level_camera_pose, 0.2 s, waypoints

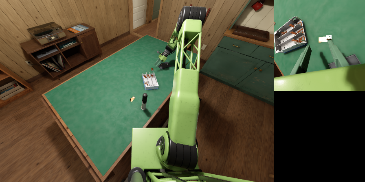R 220 730 892, -57 77 -28, -9 28 96, 55. Base. Head 0 54. Camera 790, 0 81 59, 100 0 0
R555682473443577472491528596055 B500500500 E500500

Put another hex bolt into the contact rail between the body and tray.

R558683473464582456486542590052
